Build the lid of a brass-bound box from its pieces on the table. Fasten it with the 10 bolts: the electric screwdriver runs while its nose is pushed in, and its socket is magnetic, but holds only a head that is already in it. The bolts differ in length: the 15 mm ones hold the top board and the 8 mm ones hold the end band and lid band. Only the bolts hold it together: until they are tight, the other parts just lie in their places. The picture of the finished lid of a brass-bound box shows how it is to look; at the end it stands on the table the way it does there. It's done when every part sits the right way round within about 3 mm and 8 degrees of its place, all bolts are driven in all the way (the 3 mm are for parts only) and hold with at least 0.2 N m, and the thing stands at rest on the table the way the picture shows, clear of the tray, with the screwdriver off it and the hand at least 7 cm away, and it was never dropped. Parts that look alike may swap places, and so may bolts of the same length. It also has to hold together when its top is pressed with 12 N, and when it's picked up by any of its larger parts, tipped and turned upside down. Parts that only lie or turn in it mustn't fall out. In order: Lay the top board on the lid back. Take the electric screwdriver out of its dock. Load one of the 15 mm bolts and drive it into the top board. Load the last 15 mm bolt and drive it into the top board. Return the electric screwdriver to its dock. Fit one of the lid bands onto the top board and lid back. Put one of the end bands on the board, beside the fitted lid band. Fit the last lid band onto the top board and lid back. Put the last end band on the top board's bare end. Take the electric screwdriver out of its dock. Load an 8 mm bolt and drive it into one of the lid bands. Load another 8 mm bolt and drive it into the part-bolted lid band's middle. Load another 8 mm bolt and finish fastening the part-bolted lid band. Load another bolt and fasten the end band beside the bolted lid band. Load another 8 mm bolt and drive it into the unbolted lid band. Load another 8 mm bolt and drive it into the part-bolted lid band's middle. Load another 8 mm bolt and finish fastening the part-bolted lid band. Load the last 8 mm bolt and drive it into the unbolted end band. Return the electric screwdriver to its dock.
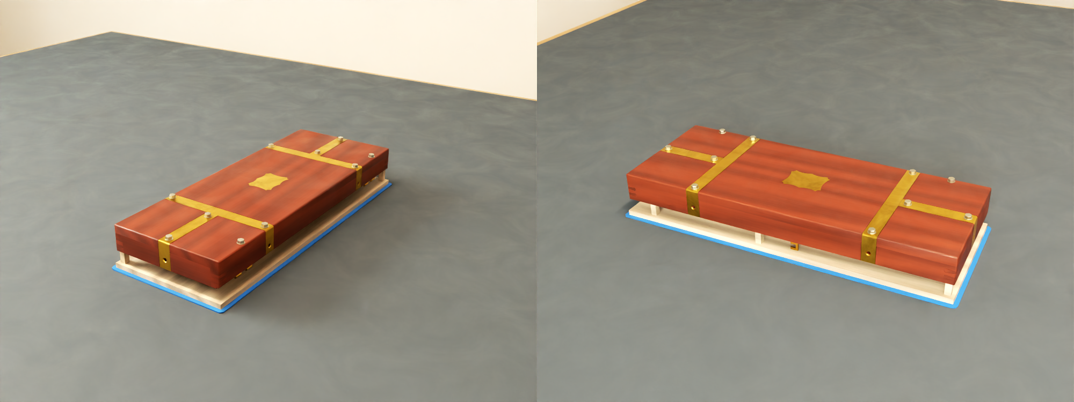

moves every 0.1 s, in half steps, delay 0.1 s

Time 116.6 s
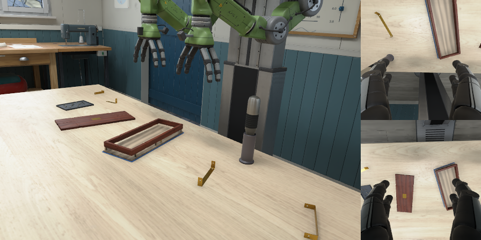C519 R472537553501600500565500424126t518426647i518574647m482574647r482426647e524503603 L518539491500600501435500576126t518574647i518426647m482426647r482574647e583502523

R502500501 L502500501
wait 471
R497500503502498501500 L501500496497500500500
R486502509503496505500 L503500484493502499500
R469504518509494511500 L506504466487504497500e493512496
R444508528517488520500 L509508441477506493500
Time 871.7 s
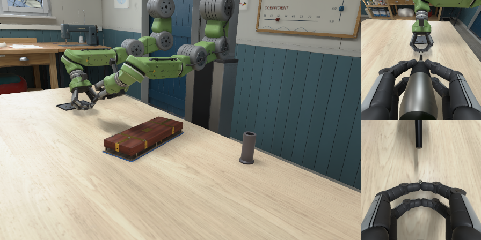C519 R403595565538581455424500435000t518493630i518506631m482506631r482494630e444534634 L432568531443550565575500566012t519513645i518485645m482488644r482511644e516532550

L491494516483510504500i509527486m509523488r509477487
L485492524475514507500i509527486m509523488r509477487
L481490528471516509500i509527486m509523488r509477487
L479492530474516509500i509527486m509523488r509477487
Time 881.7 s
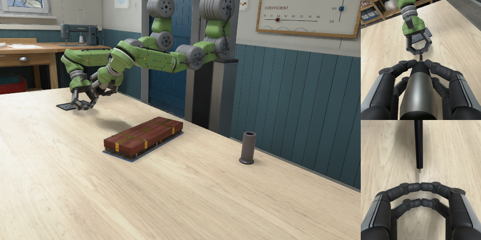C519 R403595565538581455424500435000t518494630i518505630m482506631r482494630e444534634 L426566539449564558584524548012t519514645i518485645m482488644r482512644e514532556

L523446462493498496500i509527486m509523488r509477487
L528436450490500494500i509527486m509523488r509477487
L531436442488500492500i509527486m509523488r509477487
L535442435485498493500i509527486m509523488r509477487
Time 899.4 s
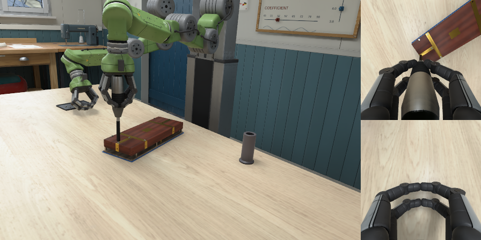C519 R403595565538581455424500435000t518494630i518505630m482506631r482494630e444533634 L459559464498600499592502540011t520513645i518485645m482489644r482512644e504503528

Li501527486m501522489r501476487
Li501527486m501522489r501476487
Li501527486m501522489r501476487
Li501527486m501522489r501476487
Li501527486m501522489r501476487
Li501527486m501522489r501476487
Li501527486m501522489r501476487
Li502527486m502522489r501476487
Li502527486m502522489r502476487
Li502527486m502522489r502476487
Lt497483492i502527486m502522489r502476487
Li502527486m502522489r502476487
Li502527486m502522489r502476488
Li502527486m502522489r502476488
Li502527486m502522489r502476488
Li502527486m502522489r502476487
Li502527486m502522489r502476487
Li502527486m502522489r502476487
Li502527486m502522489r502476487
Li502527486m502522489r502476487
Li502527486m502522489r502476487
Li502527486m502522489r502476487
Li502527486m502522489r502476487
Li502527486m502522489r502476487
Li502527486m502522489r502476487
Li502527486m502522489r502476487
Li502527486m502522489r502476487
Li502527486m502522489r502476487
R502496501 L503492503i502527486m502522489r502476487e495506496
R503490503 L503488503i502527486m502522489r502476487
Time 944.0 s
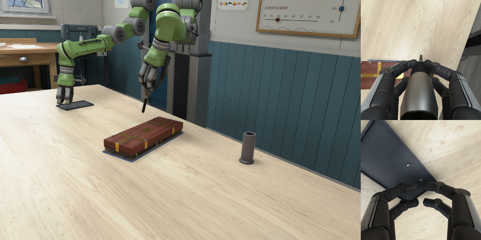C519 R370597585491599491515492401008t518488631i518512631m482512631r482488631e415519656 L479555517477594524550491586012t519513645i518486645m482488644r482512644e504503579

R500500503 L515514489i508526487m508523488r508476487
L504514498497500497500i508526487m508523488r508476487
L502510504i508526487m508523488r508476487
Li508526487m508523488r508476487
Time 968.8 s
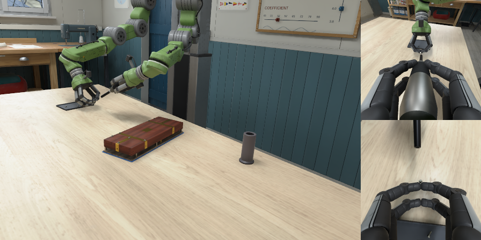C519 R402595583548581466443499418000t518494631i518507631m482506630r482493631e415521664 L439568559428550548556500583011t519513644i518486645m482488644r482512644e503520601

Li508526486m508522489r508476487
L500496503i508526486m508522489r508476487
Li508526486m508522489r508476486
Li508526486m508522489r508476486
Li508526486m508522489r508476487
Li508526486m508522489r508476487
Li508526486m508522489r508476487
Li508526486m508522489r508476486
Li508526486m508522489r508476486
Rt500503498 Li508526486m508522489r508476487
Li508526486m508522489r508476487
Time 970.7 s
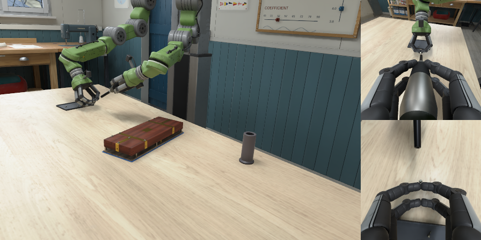C519 R402595583548581466443500418000t518494631i518507631m482506630r482493631e415521664 L439568559428550548556500583011t519513644i518486645m482488644r482512644e503520601

L473494519492500488500i508526486m508522489r508476487
L470494522491498486500i508527486m508522489r508476486
L469494523491498486500i508527486m508522489r508476486
L473496522492498491500i508526486m508522489r508476486
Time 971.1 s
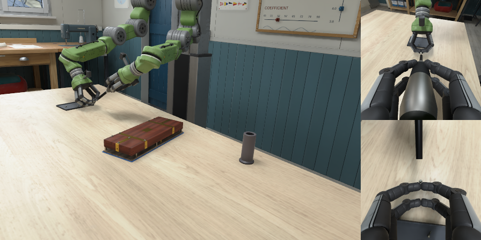C519 R402595583548581466443500418000t518494631i518507631m482506630r482493631e415521664 L434568562433559545556500583011t519513644i518486645m482488644r482512644e501520605

L479502519494500495500i508526486m508522489r508476486
Ri500497499 L483508514i508526486m508522489r508476486
L488510511500500500500i508527486m508522489r508476486
R500496503i500496498 L493506508i508527486m508522489r508476486
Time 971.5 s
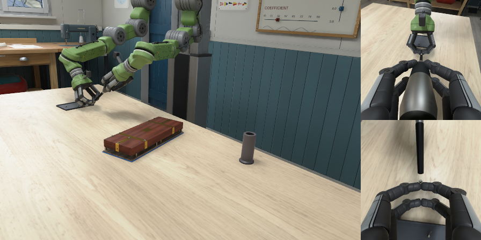C519 R402595583548581466443500418000t518494631i518507631m482506631r482493631e415521664 L428569565436564542555501583011t519513644i518486645m482488644r482512644e500520609

Rt500502499 L498502506i508526486m508522489r508476486
L499500504i508526486m508522489r508476486
Li508526486m508522489r508476486
Li508527486m508522489r508476486
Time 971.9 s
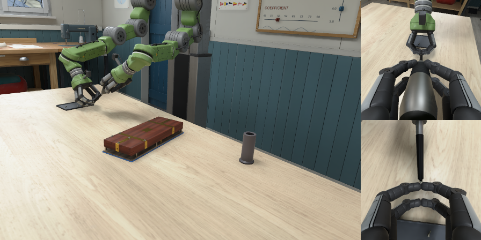C519 R402595583548581466443500418000t518494631i518507631m482506630r482493631e415521664 L427571566435563542555500583011t519513644i518486645m482488644r482512644e500521609

Li508527486m508522489r508476486
Li508527486m508522489r508476486
Lt497483492i508526486m508522489r508476486
Li508526486m508522489r508476486
Li508527486m508522489r508476486
Li508527486m508522489r508476486
Li508526486m508522489r508476486
Li508526486m508522489r508476486
Li508526486m508522489r508476486
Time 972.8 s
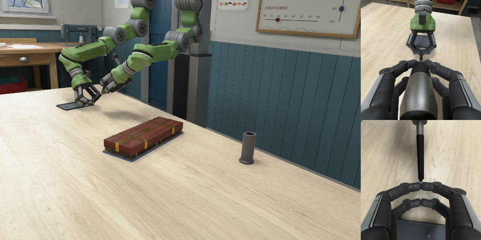C519 R402595583548581466443500418000t518494631i518507631m482506630r482493631e415521664 L427571566435563542555500583011t519513645i518486645m482488644r482512644e500521609

Li508526486m508522489r508476486
Li508526486m508522489r508476486
Li508526486m508522489r508476486
Li508526486m508522489r508476486
L500498506i508526486m508522489r508476486
L499498507i508526486m508522489r508476486
L498498506i508526486m508522489r508476486
Li508526486m508522489r508476486
L499498504i508526486m508522489r508476486
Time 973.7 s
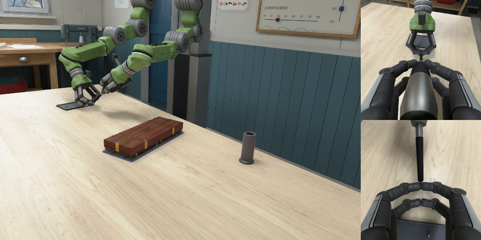C519 R402595583548581466443500418000t518494631i518507631m482506630r482493631e415521664 L427571567435563542555501583011t519513645i518486645m482488644r482512644e500521609

Li508526486m508522489r508476486
L500498503503498497500i508526486m508522489r508476486
L499496504507492495500i508526486m508522489r508476486
L499496504507492495500i508526486m508522489r508476486
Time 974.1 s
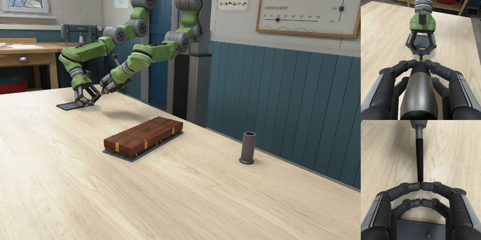C519 R402595583548581466443500418000t518494631i518507631m482506630r482493631e415521664 L427571567436564543554498584011t519513645i518486645m482488644r482512644e499521609

L499498504i508526486m508522489r508476486
R503500503 L499498502495506503500i508526486m508522489r508476486
L500500503486514509500i508526486m508522489r508476486
L500498506485516511500i508526486m508522489r508476486
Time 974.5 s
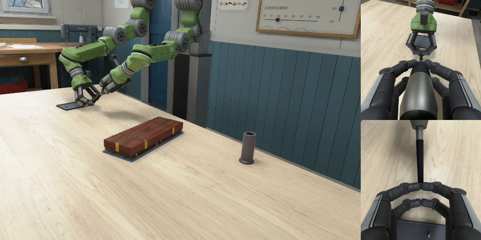C519 R402595583548581466443500418000t518494631i518507631m482506630r482493631e415521664 L426571567436564543555499584011t519513645i518486645m482488644r482512644e499521609

L500498506488510508500i508527486m508522489r508476486
L499498504499502502500i508527486m508522489r508476486
L499498504510492495500i508526486m508522489r508476486
L497496503511488494500i508526486m508522489r508476486
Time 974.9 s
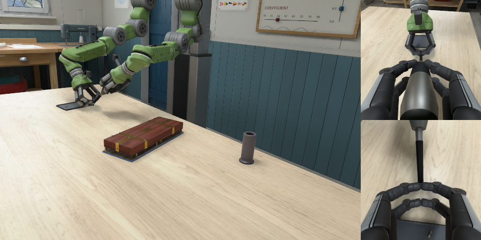C519 R402595583548581466443500418000t518494631i518507631m482506630r482493631e415521664 L426572567436564543559505581011t519513645i518486645m482488644r482512644e499522610

Li508527486m508522489r508476486
Li508527485m508522489r508476486
Li508527486m508522489r508476487
L500496503i508527486m508522489r508476487
L504492501i508527486m508522489r508476487
L507490498i508527485m508522489r508476486
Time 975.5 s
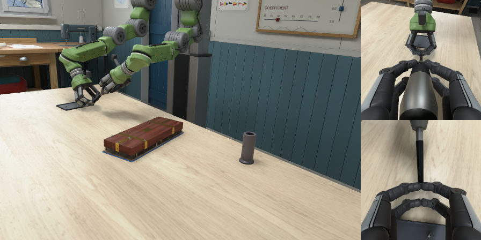C519 R402595583548580466443500418000t518494631i518507631m482506630r482493631e415521664 L426572567436564542555500583011t519513645i518486645m482488644r482512644e499522610

L508488497i508527485m508522489r508476486
R500498503 L511484494i508526485m508522489r508476486
L515482492i508526485m508522489r508476486
Ri500497498m500497498r500503498 L514486493i508526486m508522489r508476486
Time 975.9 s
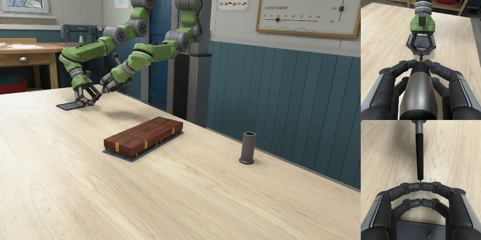C519 R402595583548581466443500418000t518495630i518506631m482506630r482493631e415521664 L428570566435563542555500584011t519513645i518486645m482488644r482512644e500521609

L510490498i508526486m508522489r508476486
L506492500i508526486m508522489r508476486
Li508526486m508522489r508476486
Li508526486m508522489r508476486
